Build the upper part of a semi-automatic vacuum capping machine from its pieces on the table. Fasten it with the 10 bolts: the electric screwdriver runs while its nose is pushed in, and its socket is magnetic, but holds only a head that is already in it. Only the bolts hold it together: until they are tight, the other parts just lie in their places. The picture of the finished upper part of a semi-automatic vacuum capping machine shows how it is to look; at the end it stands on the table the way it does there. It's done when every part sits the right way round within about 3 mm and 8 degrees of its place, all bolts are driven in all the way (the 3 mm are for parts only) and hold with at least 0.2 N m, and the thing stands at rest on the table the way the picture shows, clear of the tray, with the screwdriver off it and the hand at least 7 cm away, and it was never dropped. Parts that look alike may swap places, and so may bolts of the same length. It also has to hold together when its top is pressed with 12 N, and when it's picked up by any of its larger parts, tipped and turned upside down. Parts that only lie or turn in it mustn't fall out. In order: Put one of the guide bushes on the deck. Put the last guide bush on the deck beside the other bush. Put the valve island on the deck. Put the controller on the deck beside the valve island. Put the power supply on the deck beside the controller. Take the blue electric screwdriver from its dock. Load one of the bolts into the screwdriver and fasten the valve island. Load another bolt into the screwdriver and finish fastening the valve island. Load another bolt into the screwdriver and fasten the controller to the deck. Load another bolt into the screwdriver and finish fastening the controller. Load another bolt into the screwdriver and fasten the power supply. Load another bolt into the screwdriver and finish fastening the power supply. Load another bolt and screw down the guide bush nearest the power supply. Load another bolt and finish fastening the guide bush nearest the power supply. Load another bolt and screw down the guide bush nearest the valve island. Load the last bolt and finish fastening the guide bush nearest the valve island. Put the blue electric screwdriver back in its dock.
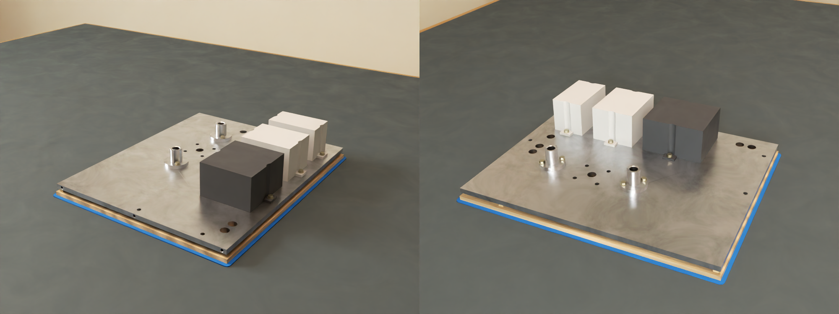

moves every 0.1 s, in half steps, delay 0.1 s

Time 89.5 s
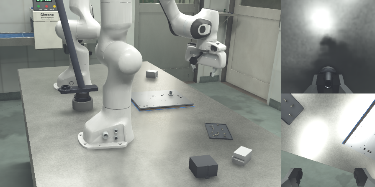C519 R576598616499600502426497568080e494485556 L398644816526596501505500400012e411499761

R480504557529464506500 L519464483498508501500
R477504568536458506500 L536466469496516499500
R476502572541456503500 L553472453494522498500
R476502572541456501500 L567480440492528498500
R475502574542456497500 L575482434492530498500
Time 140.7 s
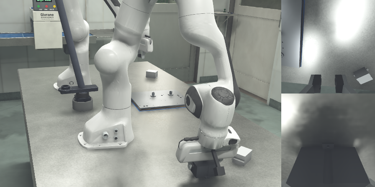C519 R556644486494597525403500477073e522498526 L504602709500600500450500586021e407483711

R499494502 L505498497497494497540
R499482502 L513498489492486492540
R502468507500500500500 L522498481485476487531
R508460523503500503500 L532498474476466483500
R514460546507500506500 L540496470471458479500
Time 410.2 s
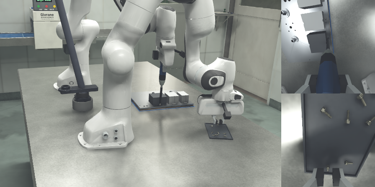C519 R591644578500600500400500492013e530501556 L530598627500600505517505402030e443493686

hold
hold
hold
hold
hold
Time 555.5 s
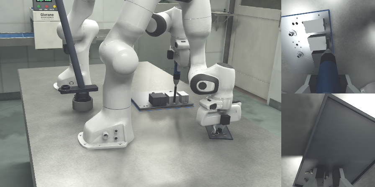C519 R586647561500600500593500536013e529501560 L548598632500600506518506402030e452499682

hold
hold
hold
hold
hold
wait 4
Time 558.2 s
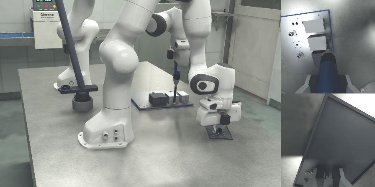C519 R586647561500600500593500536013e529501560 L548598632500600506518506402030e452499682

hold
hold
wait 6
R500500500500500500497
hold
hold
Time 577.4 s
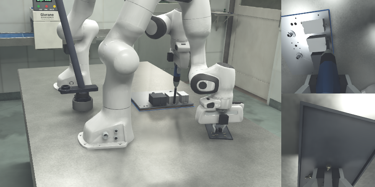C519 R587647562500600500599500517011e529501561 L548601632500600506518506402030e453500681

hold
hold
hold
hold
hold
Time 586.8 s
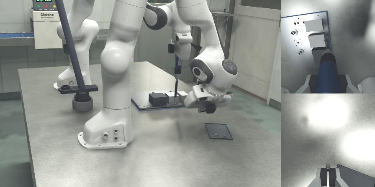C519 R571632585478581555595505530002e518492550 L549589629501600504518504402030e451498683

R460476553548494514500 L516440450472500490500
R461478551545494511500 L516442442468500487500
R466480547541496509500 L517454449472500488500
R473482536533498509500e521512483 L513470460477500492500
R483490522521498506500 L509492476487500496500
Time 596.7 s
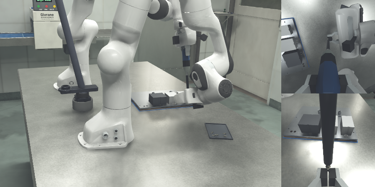C519 R559625601467545583593500537002e523495545 L554577613512596475516473405030e450497685

L501506498
L501506498
L502502501
hold
L499500502
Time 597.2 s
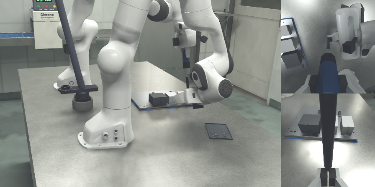C519 R559625601467545583593500537002e523495545 L555579613512596475516473405030e450497684

L498500499
R500498500 L499500498500502500500e496502493
L499500498501514496500
L499500498502528492500
R500500500 L501500498505534491500
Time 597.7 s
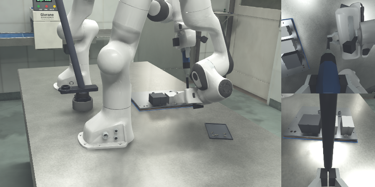C519 R559624601467546583593500537002e522495546 L555579612512596475512473404030e450497684

L501500498505534491500
L502500501503534490500
L501498502503534490500
L500498500505534491500
L500498500505534491500
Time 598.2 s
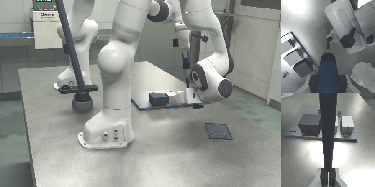C519 R559624601467545583593500537001e523495545 L555579612512596474478477405030e451497685

L500498500505534491500
L500498500503534490500
L500498500503534490500
L500498500503534490500
L500498500503534490500
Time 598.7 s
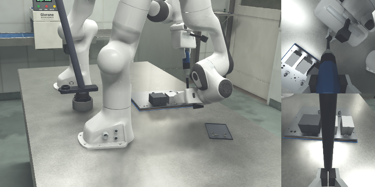C519 R559624601467545583593500537001e523495545 L555579612512596474446484417030e451497686

L500498500503534490500
L500498500505534489500
L500498500503532490500
L500500500502520494500
hold
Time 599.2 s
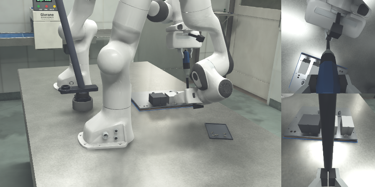C519 R559624601467545583593500537001e522495545 L554579612512596473421492439030e452497687

hold
hold
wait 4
L500498500501502498500
hold
hold
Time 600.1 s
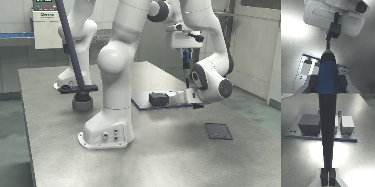C519 R559625601467545583593500537001e523495545 L554580612512596473419494442030e452497687

hold
hold
hold
hold
hold
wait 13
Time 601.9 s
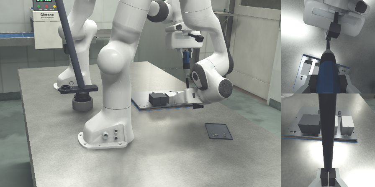C519 R559624601467545583593500537001e523495545 L554580612512596473419494442030e452497687

hold
hold
hold
hold
hold
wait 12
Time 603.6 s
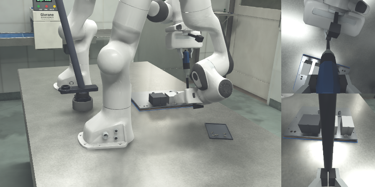C519 R559624601467545583593500537001e523495545 L554580612512596473419494442030e452497687

hold
hold
hold
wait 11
R500500500500500500514
R500500500500500500509
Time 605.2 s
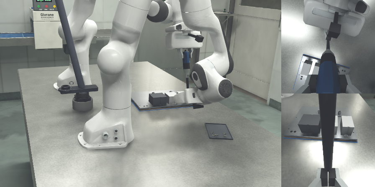C519 R559624601467545583593500537001e523495545 L554580612512596473419494442030e452497687

hold
hold
L500500500
hold
R501500498
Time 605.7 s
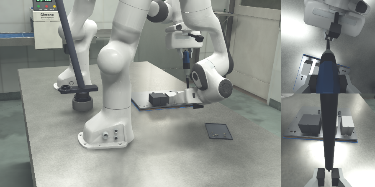C519 R559625601467545583593500537010e523495545 L555580612512596473419494442030e452497687

R503500490
R507500483501500498500 L499496502
R511500476500496492500 L499492504
R514500473501490482500 L499490510
R516504471502480463500 L498490529501500502500
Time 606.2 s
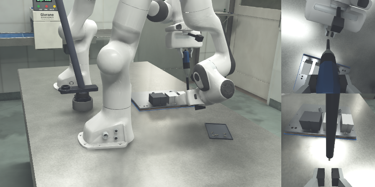C519 R561625596467547582592496539010e522495544 L554579613512596473419494442030e452497687

R518508474502472449500 L500492552505500504500
R520510474500464440500 L504496576507500504500
R522510475501460436500 L504500590511500505500
R522512475501456436500 L503504601513498506500
R522512473498454439500 L501502600513498506500
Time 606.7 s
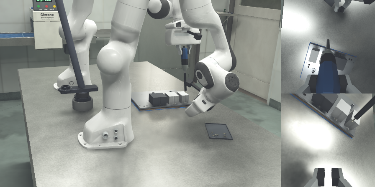C519 R566627589471561574562453563010e520494544 L555578631509598480419495441030e449494692

R522512475498452441500 L500504602511500505500
R521510477497450443500 L502504602511500505500
R519510476497446445500 L503510592511498505500
R522510475494444446500 L500522575511500505500
R522512475494444448500 L501538548
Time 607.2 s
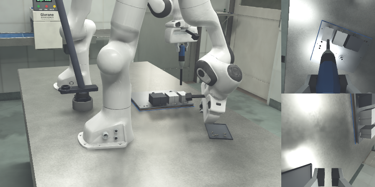C519 R572630582476576560494437577010e519493545 L555581657504599490420498441030e446491699

R522510475495442451500 L502550521504500501500
R520510474494438455500 L502550501
R520512474492438456500 L502542494e518512482
R519512476491436458500 L502532492
R520512474490434462500 L502526494500500500500
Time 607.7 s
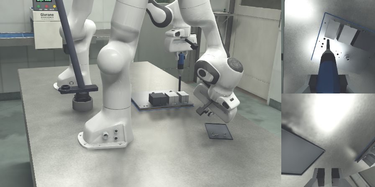C519 R578633575483588543428459556010e519493546 L556593661503600493420498441030e450493698

R522510475489434466500 L501516496
R520510472488432468500 L501508498
R520510472488432470500
R520512474487430473500
R522510475484430475500
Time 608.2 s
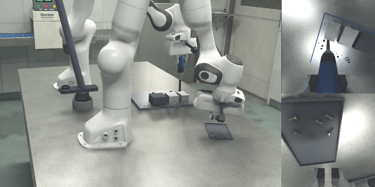C519 R584636568490597523401492493010e521494545 L556596660503600493420498441030e452494696

R522510475484430477500
R520510474483430481500
R519512476483430485500
R519516478484438489500
R516520482486452492500
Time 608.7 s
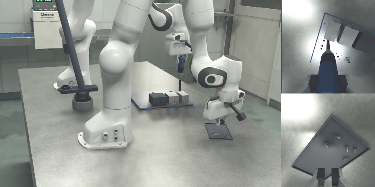C519 R589638562497600506422502437010e524496546 L556596660503600493420498441030e452494696

R507524490491470495500
R504526495497486497500
R501520498
R501510498
R500504500
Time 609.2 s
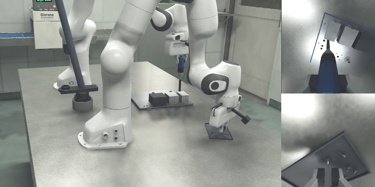C519 R591644559500600500437500423010e530500547 L556596660503600493420498441030e452494696

hold
hold
hold
hold
hold
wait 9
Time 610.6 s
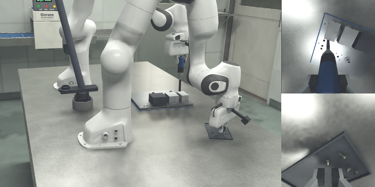C519 R591645559500600500436500423010e530500547 L556596660503600493420498441030e452494696

hold
hold
hold
hold
hold
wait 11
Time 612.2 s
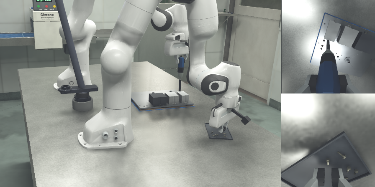C519 R591645559500600500436500423010e530500547 L556596660503600493420498441030e452494696

hold
hold
hold
hold
hold
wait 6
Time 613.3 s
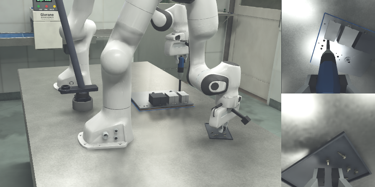C519 R591645559500600500436500423010e530500547 L556596660503600493420498441030e452494696

hold
hold
hold
hold
hold
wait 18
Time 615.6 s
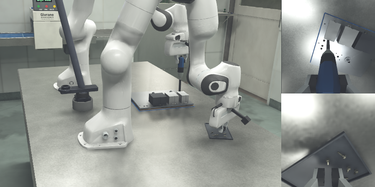C519 R591645559500600500436500423010e530500547 L556596660503600493420498441030e452494696

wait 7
L501500498
R500502500 L501500496
R500504500 L501502496
R500506500 L501502498
R502504501 L500502500
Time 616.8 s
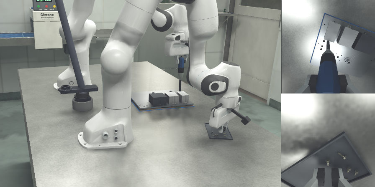C519 R591645559500600500436500423010e530500547 L556597659503600493420498441030e452494696

R502504501 L500500500
R501504498 L500500500
R498506499
R500506500
L498498499
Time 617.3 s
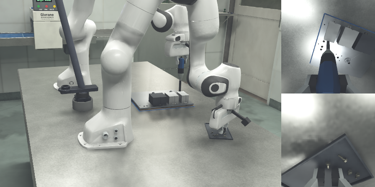C519 R591646559500600500436500423010e531501547 L556597659503600493420498441030e452495696

R501502498
R500502500 L501498498
L502500499
R500502500 L502500501
L501500502
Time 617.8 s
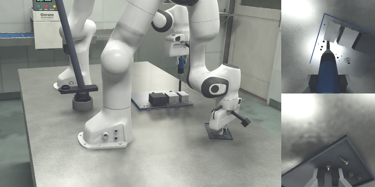C519 R591647559500600500436500423010e532502547 L556597659503600493420498441030e452495696

R498500499 L499500504
L498500501
L499498498
L499498496
L501498496
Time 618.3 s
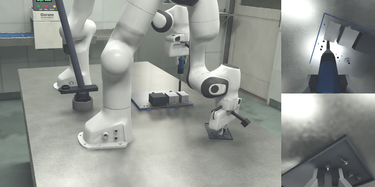C519 R591647559500600500436500423010e532502547 L556598659503600493420498441030e452495696

L502500499
L502500501
L499500502
hold
hold
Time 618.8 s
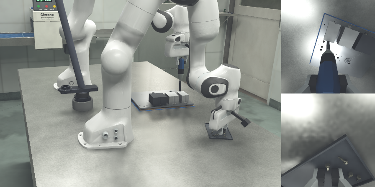C519 R591647559500600500436500423010e532502547 L556598659503600493420498441030e453495696

hold
L502498501
hold
hold
hold
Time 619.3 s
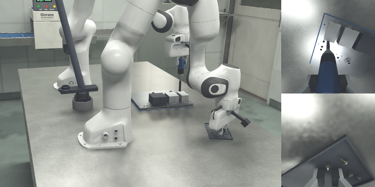C519 R591647559500600500436500423010e532502547 L556598659503600493420498441030e453495696

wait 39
R500500500500500500497
R500500500500500500506
R500500500500500500497
hold
hold
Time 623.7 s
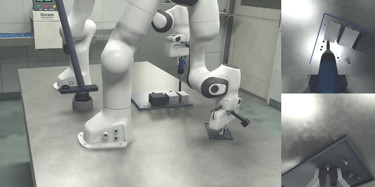C519 R591647559500600500436500423006e532502547 L556598659503600493420498441030e453495696

hold
hold
hold
R500500500500500500506
hold
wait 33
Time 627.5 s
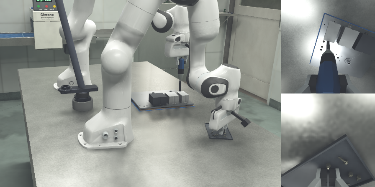C519 R591647559500600500436500423002e532502547 L556598659503600493420498441030e453495696

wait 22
R500500500500500500490 L500500500
R500498500
R500492500 L500502500
R500482500 L500502500
R496472505499508502500 L500504500
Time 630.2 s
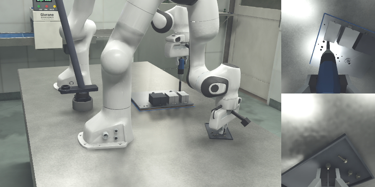C519 R591646559500600500436500423002e532501547 L556598659503600493420498441030e453495696

R492466512502520507500 L500504500
R485468523504534514500 L500504500
R479478531505550520500 L501506498
R474484540503560526500 L500510500
R471488544501562527500 L500512500
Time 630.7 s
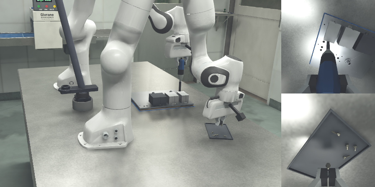C519 R587639565490599505416493447002e525497548 L556599659503600493420498441030e453495696

R471488544498564529500
R469488543496564530500 L500510500
R472486542493562531500 L498512499
R471486544491562533500
R473488544488562534500
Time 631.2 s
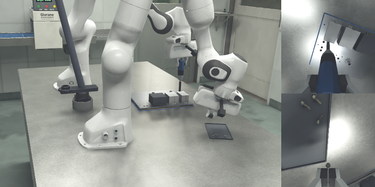C519 R579635577468594513406467505002e523496551 L556600659503600493420498441030e454495695

R471488544486560535500
R472488542483558537500
R472488542479556538500
R472488542477554539500
R472488542476552541500
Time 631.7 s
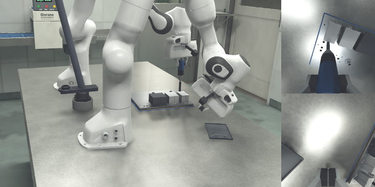C519 R571632588448582522440446559002e525497554 L556600659503600493420498441030e454495695

R474488542472550540500
R474488542470548541500 L500510500
R472486542467546543500
R472486540467546545500
R472486542465542544500 L498510499
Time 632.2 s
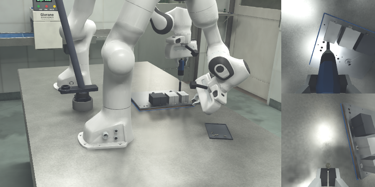C519 R563628600431566529496456590002e528500558 L556600659503600493420498441030e454496695

R472486542463540544500
R474488540465534542500
R478490533468528539500
R485492523475520528500
R490496514487512517500
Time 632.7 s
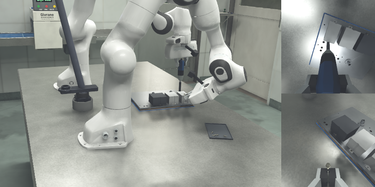C519 R556625610420548535537494593002e532504561 L556600659503600493420498441030e454495695

R496498505496506507500
L500510500
R500500500500500500500
hold
R500500500
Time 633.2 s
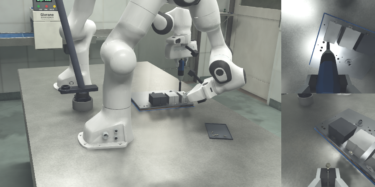C519 R556625611419546536540500592002e533505562 L556600659503600493420498441030e454496695

hold
hold
hold
hold
hold
